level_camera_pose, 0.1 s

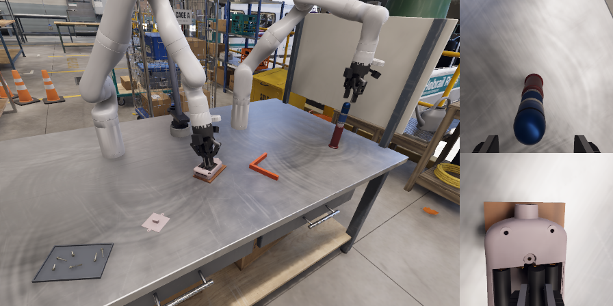R -56 492 758, 19 97 -17, 87 -24 -43, 12. L 559 289 1027, 0 100 0, 3 0 -100, 63. Camera 554, 3 52 86, 100 -6 0
R486623440519597483587476457012 L640572507500600500503500400063

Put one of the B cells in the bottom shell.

R486623439521597487586476456008
